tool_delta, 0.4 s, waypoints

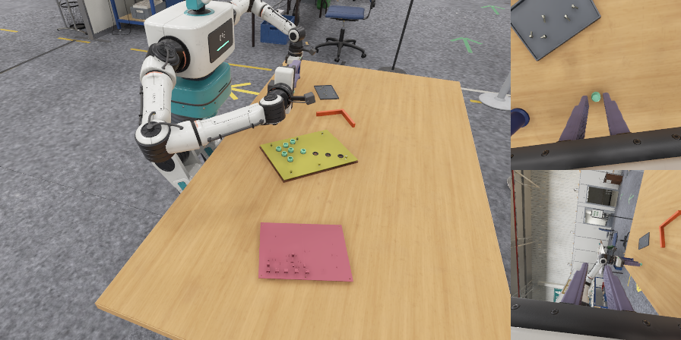R 127 422 988, 32 0 95, 0 100 0, 32. L 192 750 1550, 0 100 0, -32 0 -95, 30. Base. Camera 783, 0 64 76, 100 0 0

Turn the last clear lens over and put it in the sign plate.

R500500500 L500500512500500500501 B500500500
